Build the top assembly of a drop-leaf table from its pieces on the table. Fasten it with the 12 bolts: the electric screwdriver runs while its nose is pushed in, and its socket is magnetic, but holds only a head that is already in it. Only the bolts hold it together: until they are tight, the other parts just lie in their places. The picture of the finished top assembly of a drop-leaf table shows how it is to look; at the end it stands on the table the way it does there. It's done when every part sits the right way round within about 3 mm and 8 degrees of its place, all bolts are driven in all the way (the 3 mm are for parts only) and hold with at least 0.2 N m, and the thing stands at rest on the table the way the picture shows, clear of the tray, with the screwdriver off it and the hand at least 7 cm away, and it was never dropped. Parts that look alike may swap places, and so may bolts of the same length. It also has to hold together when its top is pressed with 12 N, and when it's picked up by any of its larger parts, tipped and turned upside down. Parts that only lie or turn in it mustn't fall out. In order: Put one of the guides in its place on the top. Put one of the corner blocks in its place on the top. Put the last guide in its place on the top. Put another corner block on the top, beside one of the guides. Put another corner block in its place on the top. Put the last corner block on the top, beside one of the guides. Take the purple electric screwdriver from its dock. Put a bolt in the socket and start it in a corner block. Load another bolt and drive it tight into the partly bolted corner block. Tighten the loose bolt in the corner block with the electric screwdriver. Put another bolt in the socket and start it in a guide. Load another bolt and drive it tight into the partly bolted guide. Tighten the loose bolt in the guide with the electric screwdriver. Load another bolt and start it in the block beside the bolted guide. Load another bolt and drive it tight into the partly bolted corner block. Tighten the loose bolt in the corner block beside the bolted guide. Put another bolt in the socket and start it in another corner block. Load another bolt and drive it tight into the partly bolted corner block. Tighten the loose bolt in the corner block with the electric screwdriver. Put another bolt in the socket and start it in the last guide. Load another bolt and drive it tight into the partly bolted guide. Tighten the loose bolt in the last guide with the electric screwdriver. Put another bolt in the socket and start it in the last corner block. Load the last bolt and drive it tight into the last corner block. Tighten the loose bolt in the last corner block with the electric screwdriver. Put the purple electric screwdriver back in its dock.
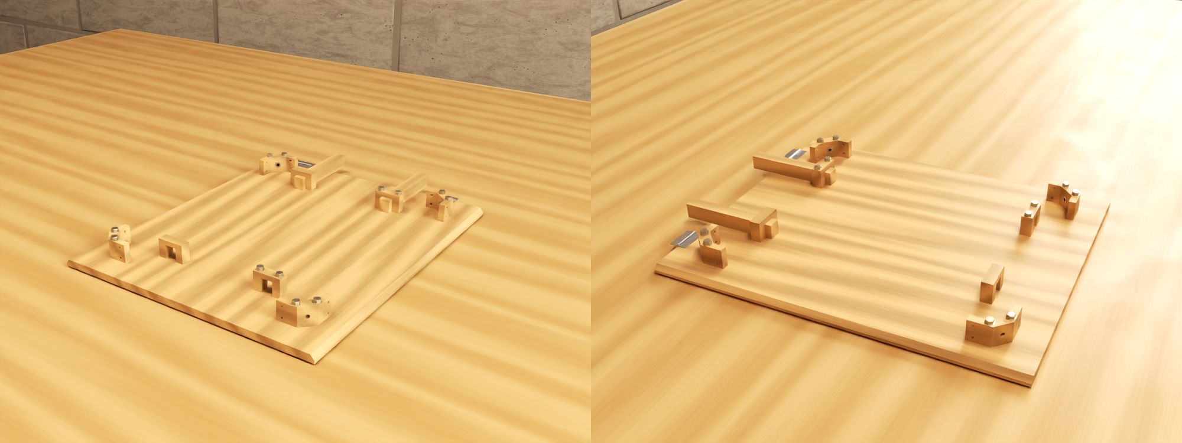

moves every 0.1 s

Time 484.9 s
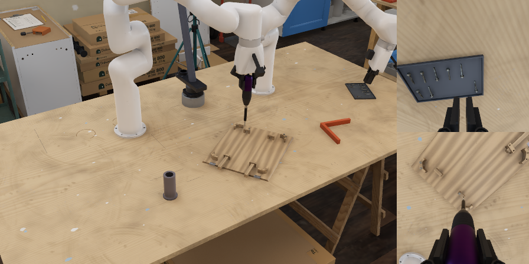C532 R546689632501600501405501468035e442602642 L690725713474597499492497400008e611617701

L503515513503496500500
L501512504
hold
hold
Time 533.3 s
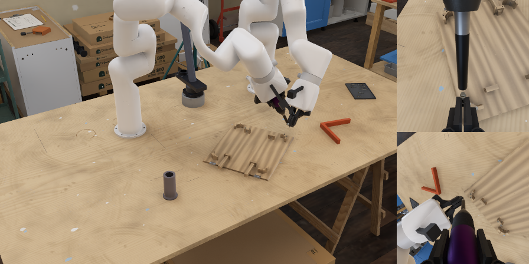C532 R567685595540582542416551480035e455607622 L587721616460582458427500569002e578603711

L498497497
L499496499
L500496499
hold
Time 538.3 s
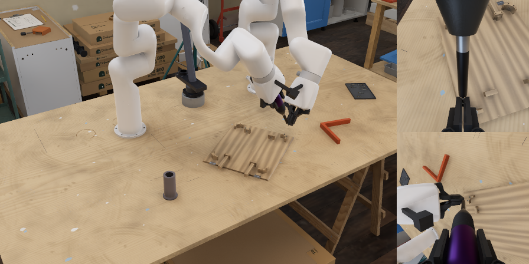C532 R567685594539582542449558436035e455607622 L585718614460582459427500569002e577603712

R500500501490478488500
R500500501490478489500
R501499502490478489500
R500499500492480489500 L500499500
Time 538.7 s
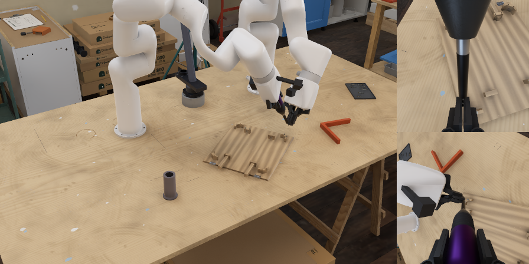C532 R567685595539582542482552417035e455607621 L585718614460582459427500569002e577603712

R500500500492481490500
R500499501492482491500
R501499501495487494500
R500499500500498499500
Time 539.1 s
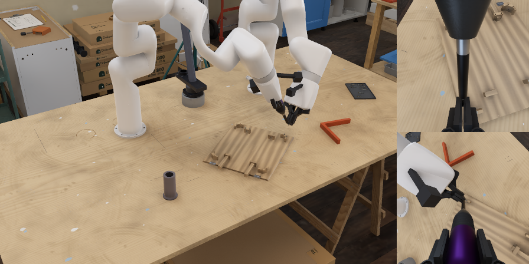C532 R567685595539582543505544410035e455607621 L585718614460582459427500569002e577603713

R500500500504506503500
hold
hold
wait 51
L500501499500500500514
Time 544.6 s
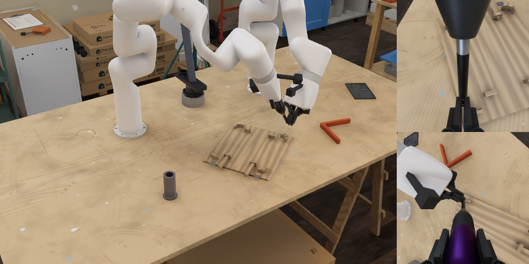C532 R567685595539582543498547412035e455607621 L585718614460582459427500569002e577603713

L500501499500500500506
R500499501501500500500 L500500500
R500499500
hold
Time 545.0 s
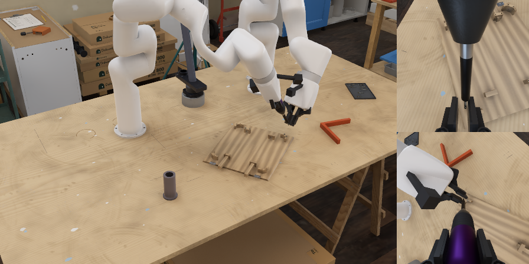C532 R567685595539581543498548412035e455607621 L585718614460582459427500569012e577603712

hold
R499496498 L501498502
R498492496 L504494504
R493488499498500501500 L510490511502497501500
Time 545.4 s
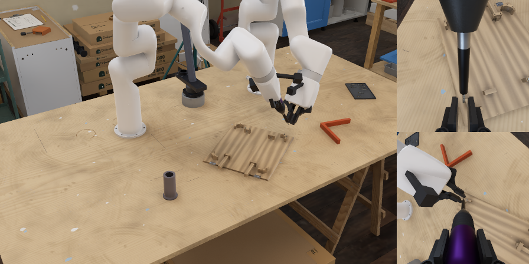C532 R566683594539582543498547412035e454607621 L587716615460582459427499569012e577603714

R487487508496500503500 L517491521505493503500
R483489524493500506500 L524494531508489505500
R480493537490500509500 L530499539511485507500
R479496545488500510500 L532502542513482507497
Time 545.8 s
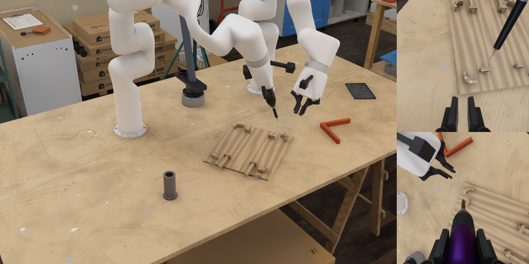C532 R559680605531589533494537407035e449604630 L597714628461584462417486554012e577602723

R478498547488500511500 L532504544515481507500
R478499546488500511500 L532503543514481507500
R478501546488500511500 L534502544514480507500e500501516
R478504547488500511500 L534501544514480506500
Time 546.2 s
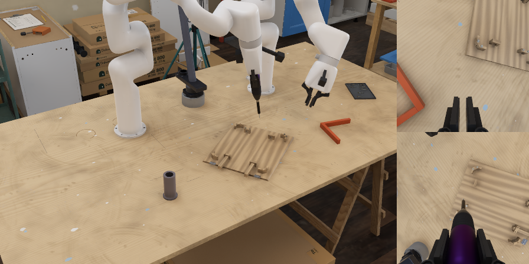C532 R551680624516597517489518402035e440602642 L611715646463587468408470524008e577602731

R479507546488500511500 L534500544514480505500
R481512541490500510500 L533501543514480505500
R485516534492499508500 L534502544514480505500
R490516523494500506500 L532501543514480505500
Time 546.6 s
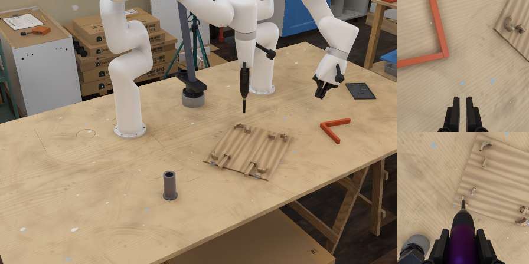C532 R544686640503600503488503401035e438602647 L625716664465590475408462490008e576602734

R495514513 L532500544513480504500
R498509505499500501500 L533499544513480503500
L534500545513479503500
R500500501 L535501545513479503500
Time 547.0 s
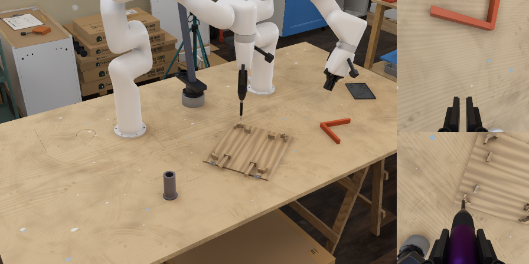C532 R543689642501600501488501401035e439602646 L639716682468593481418463457008e577602733

L535502545513479503500
L532503542513480502500
L532503541513479501500
L533504541513479501500
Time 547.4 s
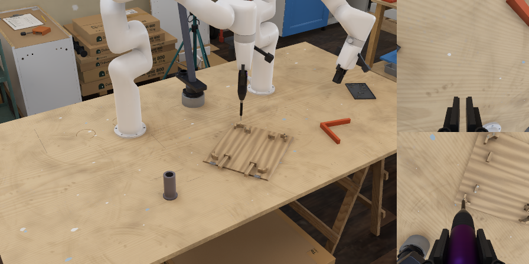C532 R543689642501600501488501401035e439602646 L653717700470595489437471428008e582602728

L534506542513479501500
L533508542512479500500
L533509543512479499500
L532510542511479499500
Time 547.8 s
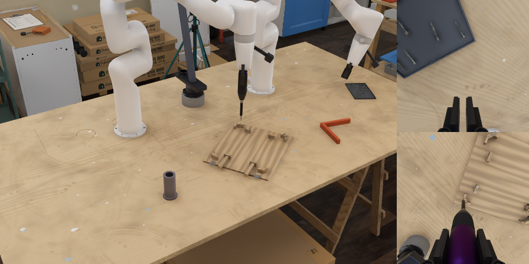C532 R543689642501600501488501401035e438602646 L667721717472596496462485409008e592604721

L532512542511479499500
L530513539510481499500
L523514529508485498500
R500499500500500501500 L516515521506490498500
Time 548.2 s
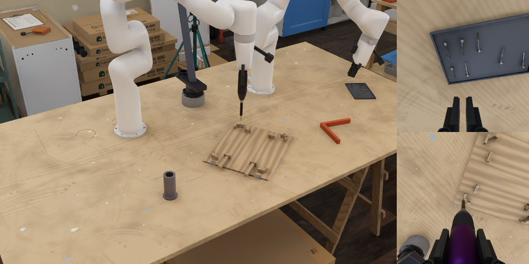C532 R543689642501600501488501401035e438602646 L678726732474596501487498401008e604609715

L507515510503495499500
L503512502
L500506500
hold
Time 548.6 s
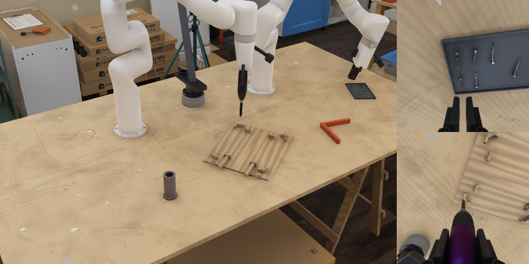C532 R543689642500600501488501401035e439602646 L679730733474597502489499401008e608612713

hold
hold
hold
hold
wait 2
